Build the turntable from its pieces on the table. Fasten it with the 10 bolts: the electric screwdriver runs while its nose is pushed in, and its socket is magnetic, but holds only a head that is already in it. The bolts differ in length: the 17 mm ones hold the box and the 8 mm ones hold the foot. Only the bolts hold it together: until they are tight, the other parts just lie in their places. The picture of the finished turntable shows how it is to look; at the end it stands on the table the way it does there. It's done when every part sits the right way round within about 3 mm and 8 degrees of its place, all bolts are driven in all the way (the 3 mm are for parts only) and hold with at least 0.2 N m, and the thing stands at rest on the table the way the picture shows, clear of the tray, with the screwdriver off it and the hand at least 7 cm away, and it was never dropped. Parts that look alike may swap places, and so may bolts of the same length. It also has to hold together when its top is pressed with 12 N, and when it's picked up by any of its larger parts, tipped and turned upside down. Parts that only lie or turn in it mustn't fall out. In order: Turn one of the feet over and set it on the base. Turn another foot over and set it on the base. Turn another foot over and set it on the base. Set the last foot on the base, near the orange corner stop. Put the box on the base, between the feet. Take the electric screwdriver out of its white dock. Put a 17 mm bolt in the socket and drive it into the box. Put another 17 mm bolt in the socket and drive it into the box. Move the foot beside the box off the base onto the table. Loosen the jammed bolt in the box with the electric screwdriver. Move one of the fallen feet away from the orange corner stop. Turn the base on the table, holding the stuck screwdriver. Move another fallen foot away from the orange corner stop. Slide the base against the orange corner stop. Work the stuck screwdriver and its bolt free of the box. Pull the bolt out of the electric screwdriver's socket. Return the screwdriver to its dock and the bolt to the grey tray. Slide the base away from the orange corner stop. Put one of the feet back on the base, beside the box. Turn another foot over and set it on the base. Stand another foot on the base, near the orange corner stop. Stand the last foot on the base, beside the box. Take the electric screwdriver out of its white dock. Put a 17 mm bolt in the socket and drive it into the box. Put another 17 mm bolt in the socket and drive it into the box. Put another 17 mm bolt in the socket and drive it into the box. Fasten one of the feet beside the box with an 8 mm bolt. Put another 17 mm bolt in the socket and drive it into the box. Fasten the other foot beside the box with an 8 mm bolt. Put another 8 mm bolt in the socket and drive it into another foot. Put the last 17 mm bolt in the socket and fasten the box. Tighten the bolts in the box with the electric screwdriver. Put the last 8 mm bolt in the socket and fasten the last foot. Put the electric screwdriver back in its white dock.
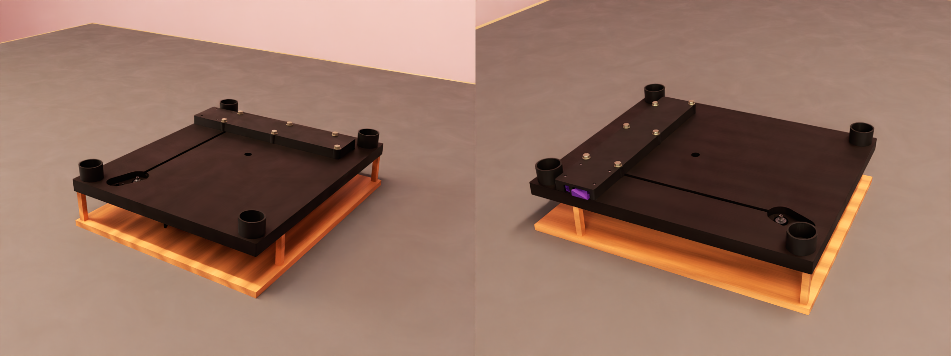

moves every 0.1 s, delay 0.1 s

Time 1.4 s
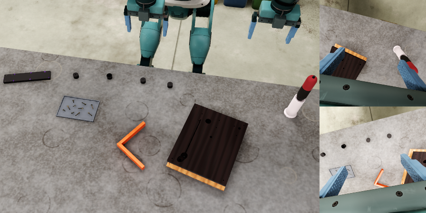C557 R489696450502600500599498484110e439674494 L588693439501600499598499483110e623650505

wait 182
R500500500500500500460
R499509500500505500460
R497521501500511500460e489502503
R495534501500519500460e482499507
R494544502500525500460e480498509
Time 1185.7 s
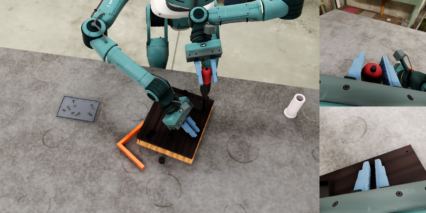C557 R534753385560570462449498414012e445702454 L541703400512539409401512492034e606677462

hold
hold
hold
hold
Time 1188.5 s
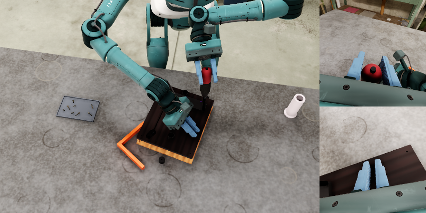C557 R534753385560570462449497414011e446702454 L541702400512539409401512492034e606676462

hold
hold
hold
hold
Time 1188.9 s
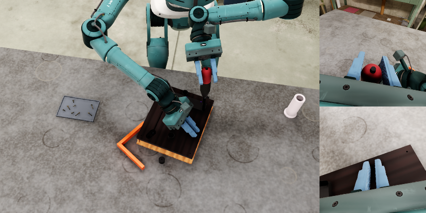C557 R534753385560570462449497414011e446702454 L541702400512539409401512492034e606676462

hold
hold
hold
hold
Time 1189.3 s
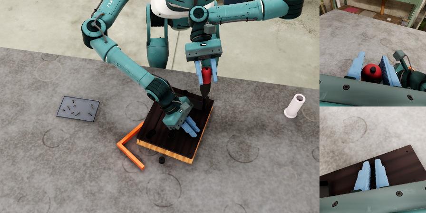C557 R534753385560570462449497414011e446702454 L541702400512539409401512492034e606676462

hold
hold
hold
hold
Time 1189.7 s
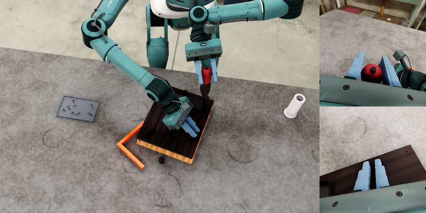C557 R534753385560570462449497414011e446702454 L541702400512540409401512492034e606676462

hold
hold
hold
L500502500
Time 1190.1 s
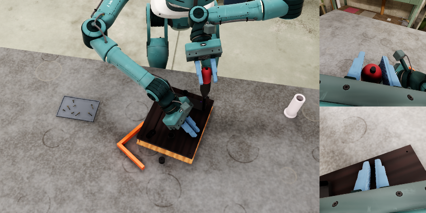C557 R534753385560570462449497414011e446702454 L541702400512539409401512492034e606676462

hold
L500503500
hold
hold
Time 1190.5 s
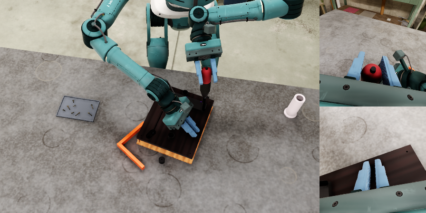C557 R534753385560570462449497414011e446702454 L541702400512539409401512492034e606676462

hold
L500503500
hold
hold
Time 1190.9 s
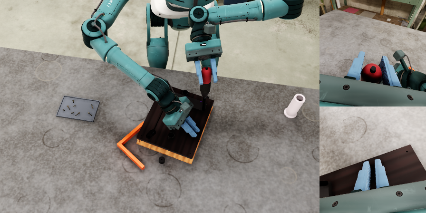C557 R534753385560570462449497414011e446702454 L541702401512539409401512492034e606676462

L500503500
hold
hold
hold
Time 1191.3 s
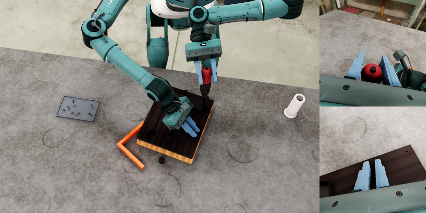C557 R534753385560570462449497414011e446702454 L541702401512539409401512492034e606676462

hold
hold
hold
hold
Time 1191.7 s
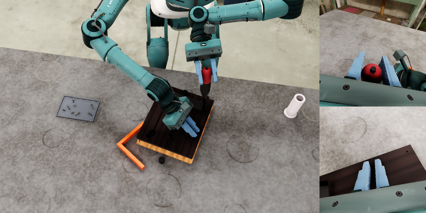C557 R534753385560570462449497414011e446702454 L541702401512539409401512492034e606676462

hold
hold
hold
hold
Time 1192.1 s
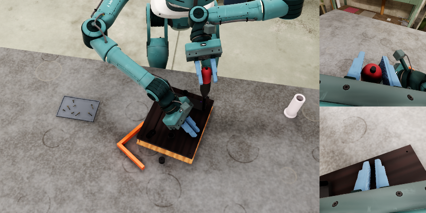C557 R534753385560570462449497414011e446702454 L541702401512539409401512492034e606676462

hold
hold
hold
hold
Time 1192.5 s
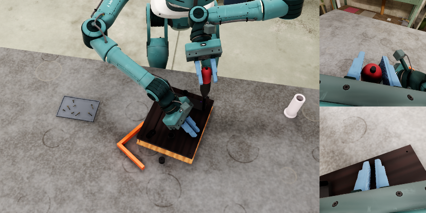C557 R534753385560570462449497414011e446702454 L541702401512539409401512492034e606676462

hold
hold
hold
hold
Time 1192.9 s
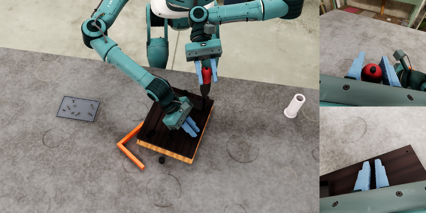C557 R534753385560570462449497414011e446702454 L541702401512539409401512492034e606676462

hold
hold
hold
hold
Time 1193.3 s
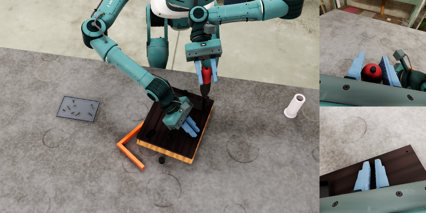C557 R534753385560570462449497414011e446702454 L541702401512539409401512492034e606677462

hold
hold
hold
hold
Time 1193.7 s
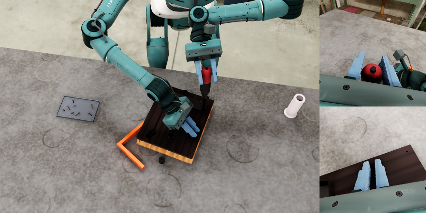C557 R534753385560570462449497414011e446702454 L541702401512539409401512492034e606676462

hold
hold
hold
hold
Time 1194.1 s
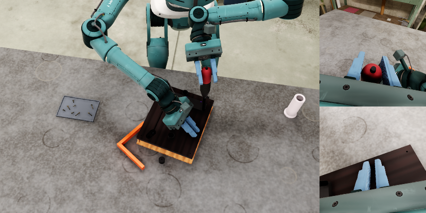C557 R534753385560570462449497414011e446702454 L541702401512539409401512492034e606676462

hold
hold
hold
hold
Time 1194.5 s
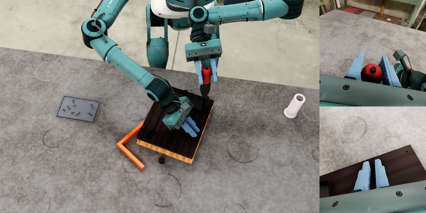C557 R534753385560570462449497414011e446702454 L541702401512539409401512492034e606676462

hold
hold
hold
hold
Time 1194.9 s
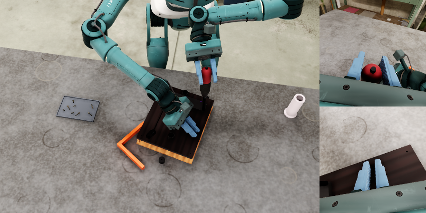C557 R534753385560570462449497414011e446702454 L541702401512539409401512492034e606676462

hold
hold
hold
hold
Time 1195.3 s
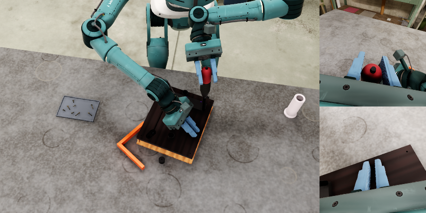C557 R534753385560570462449497414011e446702454 L541702401512539409401512492034e606676462

hold
hold
hold
hold
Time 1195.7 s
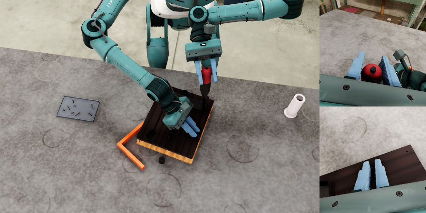C557 R534753385560570462449497414011e446702454 L541702401512540409401512492034e606676462

hold
hold
hold
hold
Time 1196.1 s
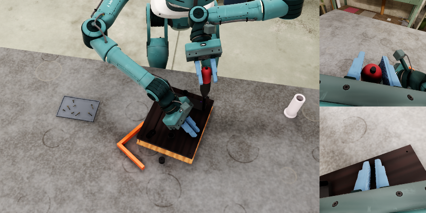C557 R534753385560570462449497414011e446702454 L541702401512539409401512492034e606676462

hold
hold
hold
hold
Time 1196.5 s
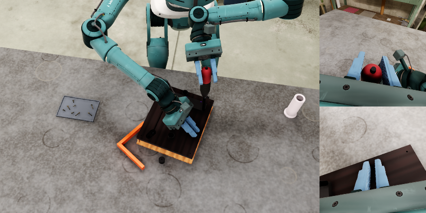C557 R534753385560570462449497414011e446702454 L541702401512539409401512492034e606676462

hold
hold
hold
hold
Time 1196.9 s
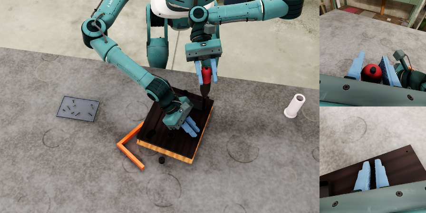C557 R534753385560570462449497414011e446702454 L541702401512539409401512492034e606676462

hold
hold
hold
hold
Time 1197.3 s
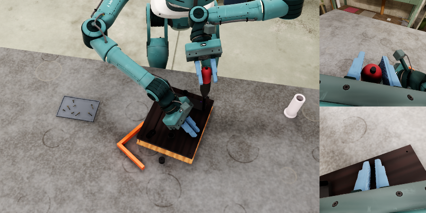C557 R534753385560570462449497414011e446702454 L541702401512539409401512492034e606676462

hold
hold
hold
hold
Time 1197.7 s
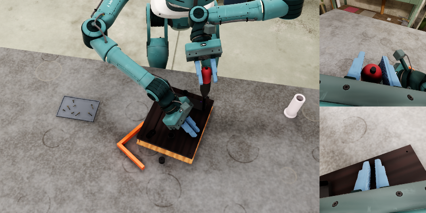C557 R534753385560570462449497414011e446702454 L541702401512539409401512492034e606676462

hold
L500503500
hold
hold
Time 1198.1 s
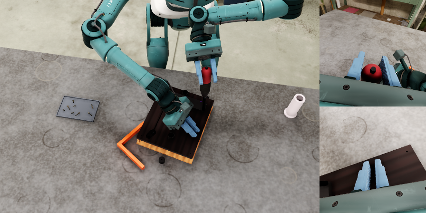C557 R534753385560570462449497414011e446702454 L541702401512539409401512492034e606676462

hold
hold
hold
hold
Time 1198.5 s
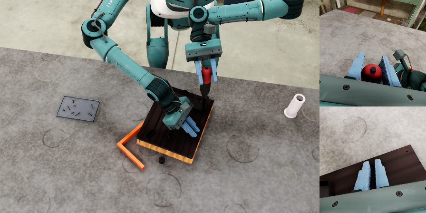C557 R534753385560570462449497414011e446702454 L541702401512539409401512492033e606676462

hold
hold
hold
hold
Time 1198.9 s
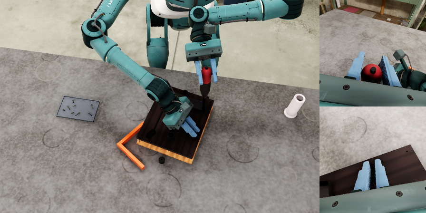C557 R534753385560570462449497414011e446702454 L541702401512539409401512492034e606677462

hold
hold
hold
hold
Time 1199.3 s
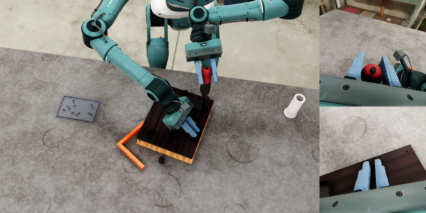C557 R534753385560570462449497414011e446702454 L541702401512539409401512492034e606677462

hold
hold
hold
hold
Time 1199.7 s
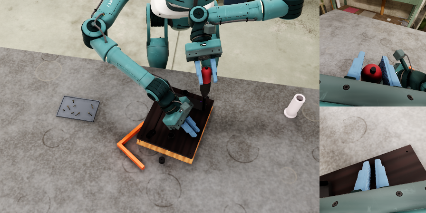C557 R534753385560570462449497414011e446702454 L541702401512539409401512492034e606677462

hold
hold
hold
hold
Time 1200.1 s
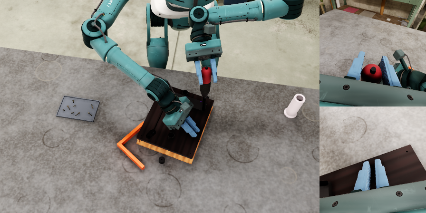C557 R534753385560570462449497414011e446702454 L541702401512539409401511492034e606677462

hold
hold
hold
hold
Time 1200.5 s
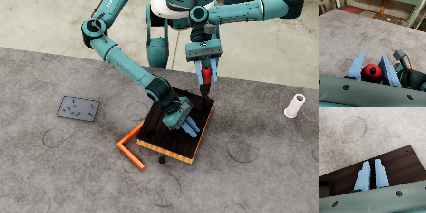C557 R534753385560570462449497414011e446702454 L541702401512539409401512492034e606677462

hold
hold
hold
hold
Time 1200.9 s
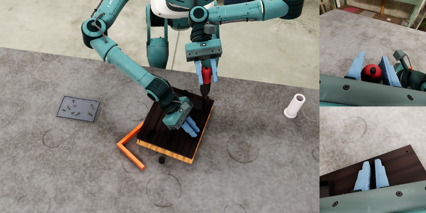C557 R534753385560570462449497414011e446702454 L541702401512539409401512492034e606677462

hold
hold
hold
hold
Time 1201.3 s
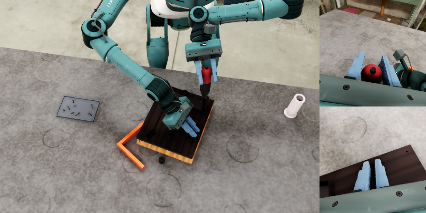C557 R534753385560570462449497414011e446702454 L541702401512539409401512492034e606677462

hold
hold
hold
hold
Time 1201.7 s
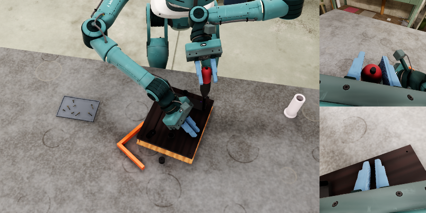C557 R534753385560570462449497414011e446702454 L541702401512539409401512492034e606677462

hold
L500503499
hold
hold
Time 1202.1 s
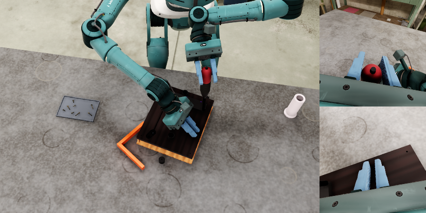C557 R534753385560570462449497414011e446702454 L541702400512539409401512492034e606677462

L500502500
hold
hold
hold
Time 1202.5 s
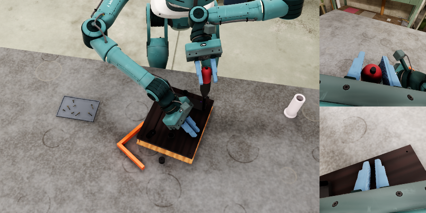C557 R534753385560570462449497414011e446702454 L541702401512539409401512492034e606677462

hold
hold
hold
hold
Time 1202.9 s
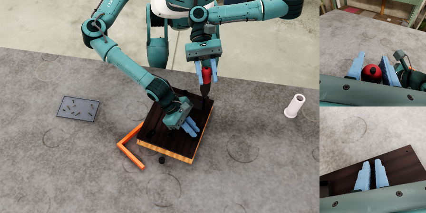C557 R534753385560570462449497414011e446702454 L541702401512539409401512492033e606676462

hold
hold
hold
hold
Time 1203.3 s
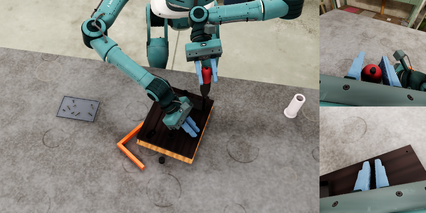C557 R534753385560570462449497414011e446702454 L541702401512539409401512492034e606677462

hold
hold
hold
hold
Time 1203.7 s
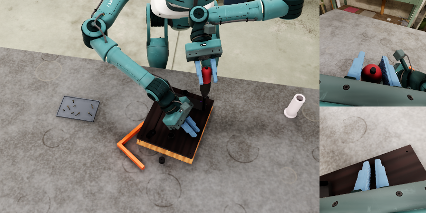C557 R534753385560570462449497414011e446702454 L541702401512539409401512492034e606677462

hold
hold
hold
hold
